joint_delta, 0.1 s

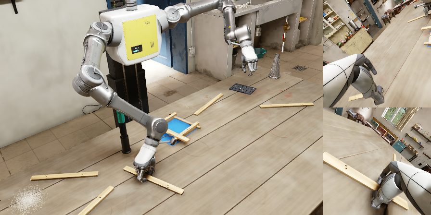R joints 66 51 -105 90 48 -80 148, 651 -386 2, 2 -6 -100, 27 -96 6, 10, tips 17 31 121, 18 66 123, 7 48 68, -12 47 60. L joints 43 97 -67 127 59 -30 36, 541 402 203, 1 -1 -100, -91 42 -1, 23, tips 15 -24 122, 17 -78 124, 7 -47 80, -11 -44 71. Torso joints 750. Base. Camera 1450 -845 876, -71 50 -50, 61 79 -7

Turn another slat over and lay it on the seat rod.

R514510495519509493501490t500511498i503488495m500500501r500500500 L507508504506526525481501t500501500i500499500m500500500r500500500 T502 B500500500
